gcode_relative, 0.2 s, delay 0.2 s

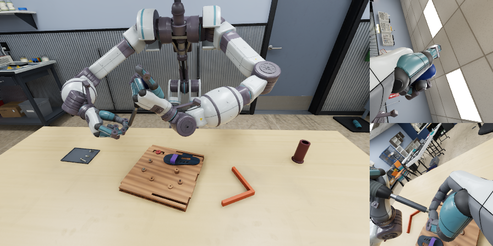R 741 -133 222, -17 93 -32, 98 14 -13, 0, tips 24 49 134, 28 67 136, 9 56 79. L 707 -82 426, -46 -51 72, -86 44 -25, 0, tips 86 -117 98, 31 -42 89, 7 -41 73. Base. Camera 1233 127 550, -85 -9 -52, -8 100 -3

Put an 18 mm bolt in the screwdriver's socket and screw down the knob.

T1 G91 G1 X0.6 Y-1.0 Z-1.3
